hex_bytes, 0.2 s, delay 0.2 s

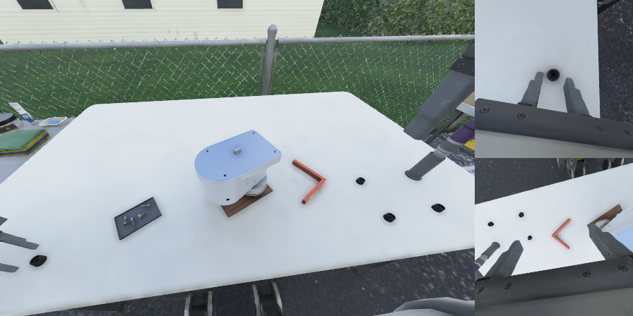R 283 111 171, 0 100 0, -99 0 -12, 110. L -507 425 98, 49 87 -6, -10 0 -99, 35. Base. Head -7 45. Camera 463, 0 71 71, 100 0 0

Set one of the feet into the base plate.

8008008008008008000008047FC84B800800800ADD800800800800800
